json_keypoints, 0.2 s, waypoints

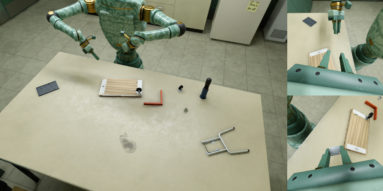R 427 -66 901, -4 56 -83, 67 63 39, 31. L 457 147 1032, -6 -71 -70, -97 21 -13, 31. Base. Camera 1450 644 1854, -62 -20 -76, -31 95 1
{"right": {"points": [431.9, -133.5, 1000.5, 409.8, -81.8, 891.4, 444.1, -50.0, 911.4]}, "left": {"points": [465.0, 232.7, 1116.3, 432.8, 152.7, 1029.2, 481.9, 141.9, 1035.6]}, "base": [0.0, 0.0, 0.000]}

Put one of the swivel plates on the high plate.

{"right": {"points": [436.7, -124.4, 1010.5, 426.9, -55.0, 912.7, 438.5, -42.1, 922.7]}, "left": {"points": [471.9, 218.5, 1110.3, 439.3, 130.1, 1031.8, 488.0, 119.1, 1040.2]}, "base": [0.0, 0.1, 0.001]}
